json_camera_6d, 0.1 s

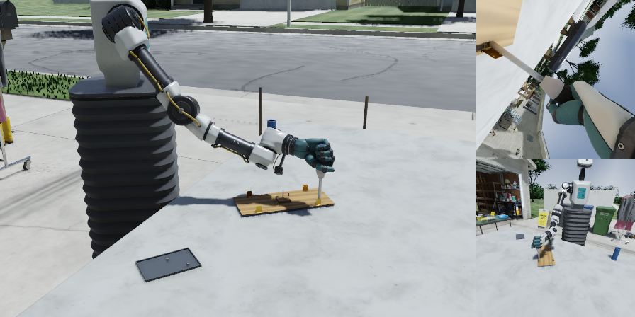R 277 24 1420, 34 41 -85, 94 -10 33, 0, tips 35 64 102, 20 38 67, 5 35 68, -9 32 63, -23 34 57. Base. Camera 692, -1 -94 -35
{"arm": {"position": [0.277, 0.024, 1.420], "rotation": [-0.051, 0.907, 0.418, 0.939, -0.099, 0.329], "gripper": 0.000, "thumb": [0.035, 0.064, 0.102], "index": [0.020, 0.038, 0.067], "middle": [0.005, 0.035, 0.068], "ring": [-0.009, 0.032, 0.063], "little": [-0.023, 0.034, 0.057]}, "base": [0.000, 0.000, 0.000]}

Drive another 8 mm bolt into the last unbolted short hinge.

{"arm": {"position": [0.276, 0.026, 1.422], "rotation": [-0.054, 0.912, 0.408, 0.939, -0.092, 0.331], "gripper": 0.000, "thumb": [0.035, 0.065, 0.102], "index": [0.021, 0.046, 0.058], "middle": [0.005, 0.044, 0.060], "ring": [-0.010, 0.042, 0.049], "little": [-0.022, 0.043, 0.051]}, "base": [0.000, 0.000, 0.000]}
